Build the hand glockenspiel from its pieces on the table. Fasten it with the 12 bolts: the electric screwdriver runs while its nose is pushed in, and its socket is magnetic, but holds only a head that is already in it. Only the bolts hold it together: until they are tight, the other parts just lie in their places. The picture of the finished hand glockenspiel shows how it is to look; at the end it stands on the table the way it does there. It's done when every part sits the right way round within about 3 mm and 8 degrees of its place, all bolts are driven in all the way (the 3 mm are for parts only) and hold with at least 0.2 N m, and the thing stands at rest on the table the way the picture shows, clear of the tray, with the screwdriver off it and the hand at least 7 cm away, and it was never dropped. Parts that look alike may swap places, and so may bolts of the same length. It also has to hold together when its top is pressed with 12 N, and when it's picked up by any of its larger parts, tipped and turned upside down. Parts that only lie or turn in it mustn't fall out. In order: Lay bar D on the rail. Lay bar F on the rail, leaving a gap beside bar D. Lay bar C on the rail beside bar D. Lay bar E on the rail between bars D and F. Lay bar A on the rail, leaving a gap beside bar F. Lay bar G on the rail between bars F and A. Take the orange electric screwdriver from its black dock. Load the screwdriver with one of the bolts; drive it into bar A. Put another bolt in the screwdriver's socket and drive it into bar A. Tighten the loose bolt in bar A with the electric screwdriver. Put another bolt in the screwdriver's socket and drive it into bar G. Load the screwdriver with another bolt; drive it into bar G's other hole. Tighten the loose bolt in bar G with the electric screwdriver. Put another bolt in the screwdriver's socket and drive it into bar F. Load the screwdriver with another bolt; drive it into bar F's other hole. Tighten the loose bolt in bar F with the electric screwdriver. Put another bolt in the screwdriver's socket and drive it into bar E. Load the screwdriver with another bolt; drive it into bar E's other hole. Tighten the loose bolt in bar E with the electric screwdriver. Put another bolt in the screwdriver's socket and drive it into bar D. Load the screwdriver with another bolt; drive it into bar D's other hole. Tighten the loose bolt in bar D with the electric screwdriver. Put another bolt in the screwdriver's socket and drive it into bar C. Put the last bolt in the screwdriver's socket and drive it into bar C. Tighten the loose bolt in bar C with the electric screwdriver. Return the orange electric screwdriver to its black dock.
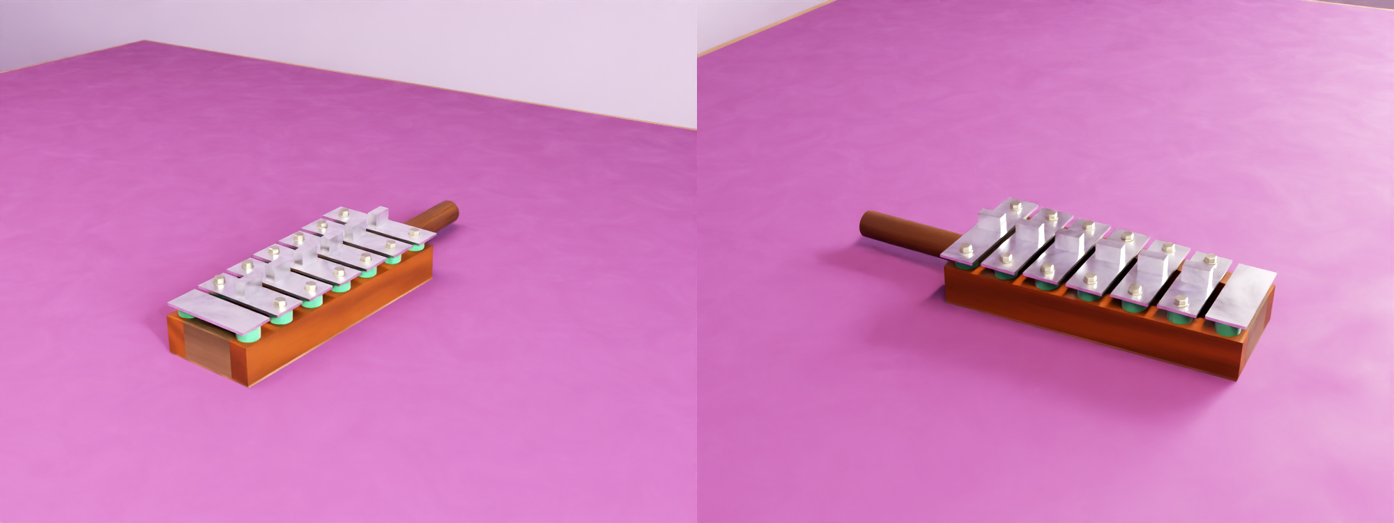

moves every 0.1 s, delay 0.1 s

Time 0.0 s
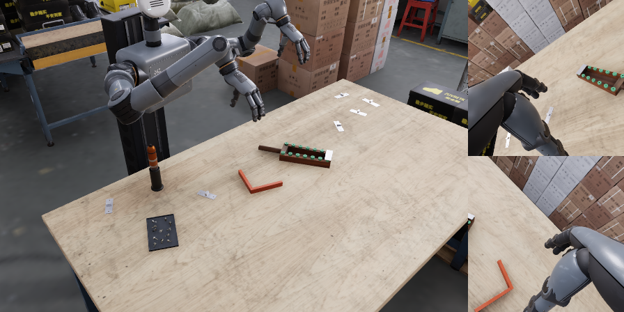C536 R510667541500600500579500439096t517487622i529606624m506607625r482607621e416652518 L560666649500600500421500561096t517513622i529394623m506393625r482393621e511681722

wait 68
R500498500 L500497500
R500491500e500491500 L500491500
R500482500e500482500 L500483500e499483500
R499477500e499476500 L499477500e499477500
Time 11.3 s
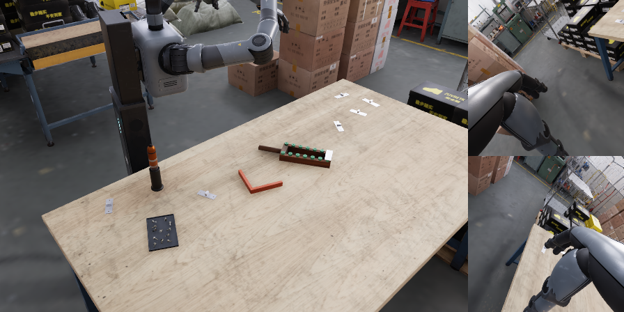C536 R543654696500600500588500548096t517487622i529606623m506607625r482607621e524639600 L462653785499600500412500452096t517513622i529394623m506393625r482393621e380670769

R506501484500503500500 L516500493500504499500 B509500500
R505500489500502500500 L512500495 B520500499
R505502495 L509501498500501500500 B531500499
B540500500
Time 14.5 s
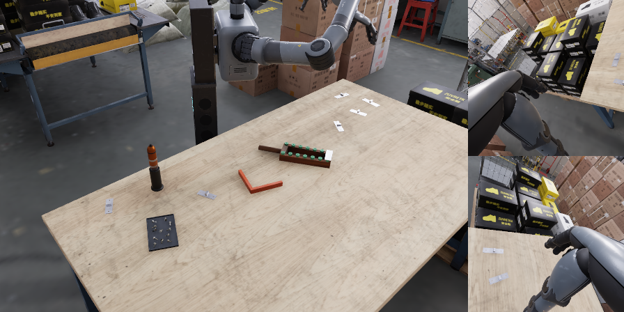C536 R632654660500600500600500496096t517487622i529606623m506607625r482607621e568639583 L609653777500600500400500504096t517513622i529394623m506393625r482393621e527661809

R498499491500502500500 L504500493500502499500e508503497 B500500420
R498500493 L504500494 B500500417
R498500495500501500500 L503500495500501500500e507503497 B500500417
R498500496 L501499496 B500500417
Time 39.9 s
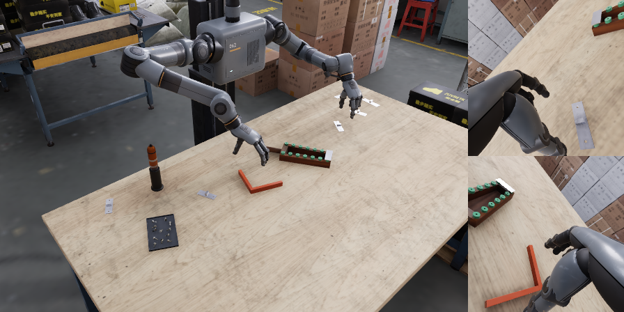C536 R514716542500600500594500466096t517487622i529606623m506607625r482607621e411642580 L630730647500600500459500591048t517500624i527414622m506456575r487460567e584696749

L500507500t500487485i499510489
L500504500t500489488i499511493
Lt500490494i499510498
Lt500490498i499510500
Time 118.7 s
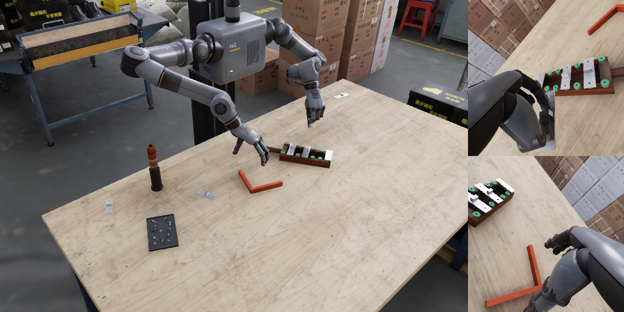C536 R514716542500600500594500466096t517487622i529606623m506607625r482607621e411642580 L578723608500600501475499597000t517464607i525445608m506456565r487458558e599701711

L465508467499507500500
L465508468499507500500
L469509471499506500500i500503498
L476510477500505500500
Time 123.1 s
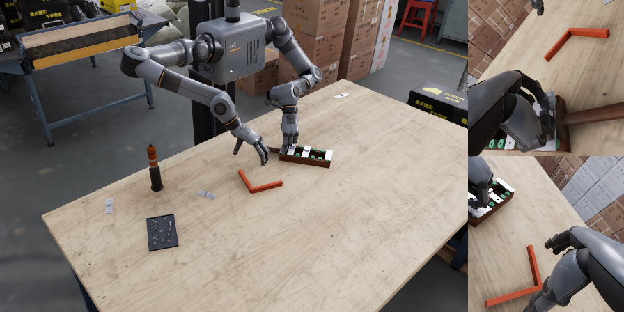C536 R514716542500600500594500466096t517487622i529606623m506607625r482607621e411642580 L553738587500600500493500600000t517464608i525445609m506456567r487458559e591708691

L500504500499502500500m500500501r500500501
L500502501500504500500r500500501
L500501501500505500500
L500501500500506500500
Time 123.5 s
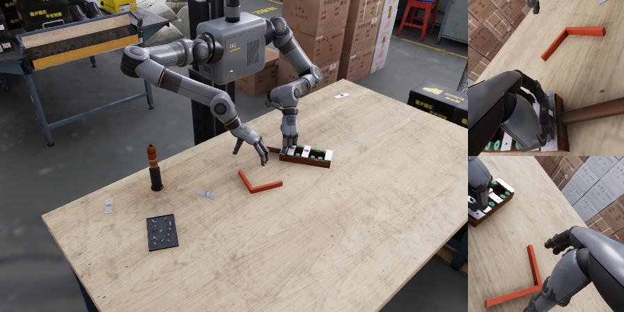C536 R514716542500600500594500466096t517487622i529606623m506607625r482607621e411642580 L553740587500600500498500600000t517464608i525445608m506456568r487459560e592708692

L500501500500507500500t500498499
L500501500500506500500
L500500500500504500500
L500500500500502500500m500500501
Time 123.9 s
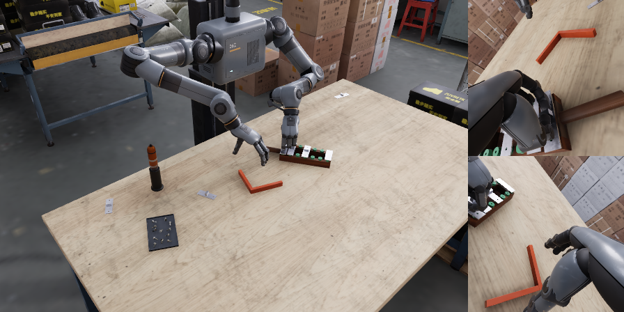C536 R514716542500600500594500466096t517487622i529606623m506607625r482607621e411642580 L553740587500600500507500600000t517464607i525445608m506456568r487459561e593706692

Li500502500
hold
hold
hold
hold
hold
Li500502499
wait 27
Lt500499500i500501500
Lt500501500i500499500
hold
Lt500503500i500498500
Lt500505500i500494500m500500502r500501502
Lt500504500m500500504r500501504
Lm500500505r500501505
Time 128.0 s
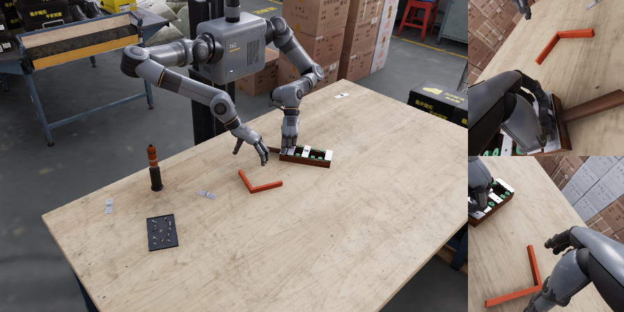C536 R514716542500600500594500466096t517487622i529606623m506607625r482607621e411642580 L553740587500600500508500600002t517467608i525442609m506456570r487459562e593706692

hold
Lm500500502r500500502
Lr500500501
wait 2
L500496500
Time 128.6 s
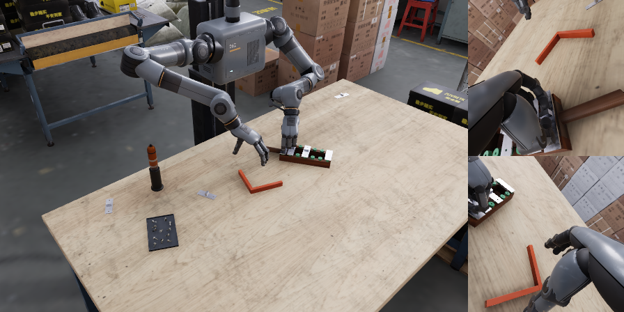C536 R514716542500600500594500466096t517487622i529606623m506607625r482607621e411642580 L553740587500600500508500600004t517469608i525439609m506456574r487460566e593706692

L500491500
L502486500
L504484500
L507481500
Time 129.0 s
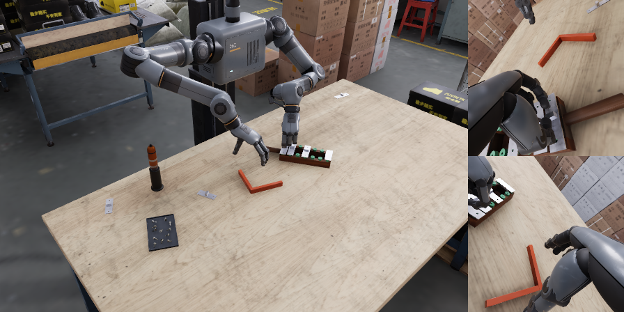C536 R514716542500600500594500466096t517487622i529606623m506607625r482607621e411642580 L554735587500600500507500600004t517469608i525439609m506456574r487460566e595705691

L510479500
L510481500
L508486500
L504492500
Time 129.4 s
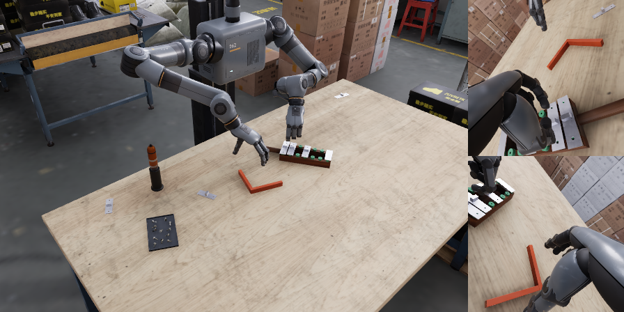C536 R514716542500600500594500466096t517487622i529606623m506607625r482607621e411642580 L558727587500600500507500600004t517469608i525439609m506456574r487460566e597702690

hold
hold
hold
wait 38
L505500504500498500500
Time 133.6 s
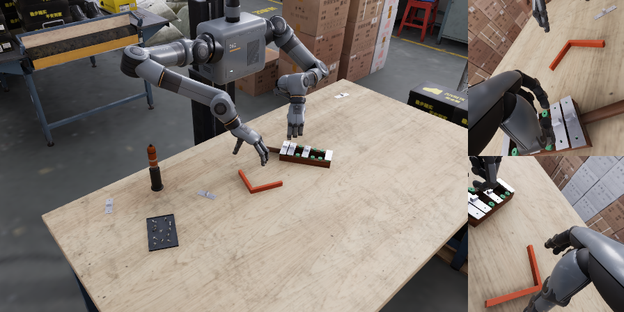C536 R514716542500600500594500466096t517487622i529606623m506607625r482607621e411642580 L558726587500600500508500600004t517469608i525439609m506456574r487460566e598702690

L512500508500494500500
L520501514500490500500
L526501520500486500500e504499525
L532502525500482500500
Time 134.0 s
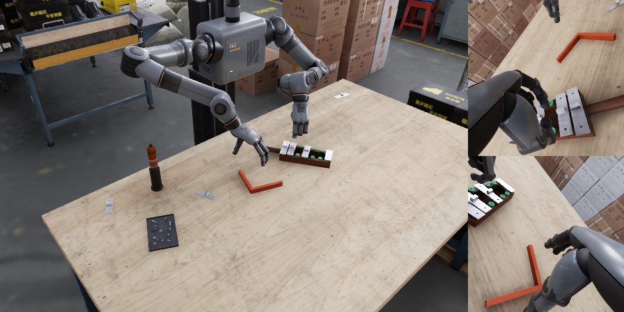C536 R514716542500600500594500466096t517487622i529606623m506607625r482607621e411642580 L566726593500600500493500600004t517469608i525439609m506456574r487460566e599702698

L537502528500479500500
L540503530501478500500
L542503531501478500500
L542503531501477499500
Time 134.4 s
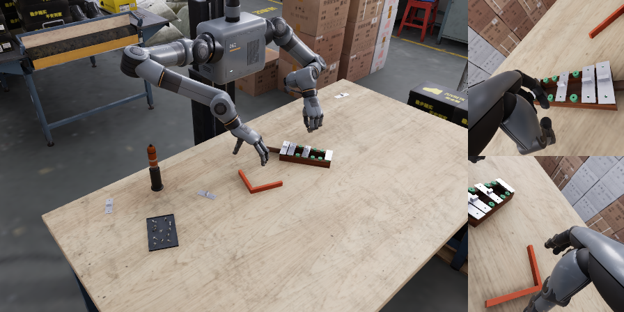C536 R514716542500600500594500466096t517487622i529606623m506607625r482607621e411642580 L583727606499600500461500592004t517469608i525439609m506456574r487460566e598702714

L541502531500477499500
L541502532500477499500
L539502532501477500500e496494526
L537503534501477500500
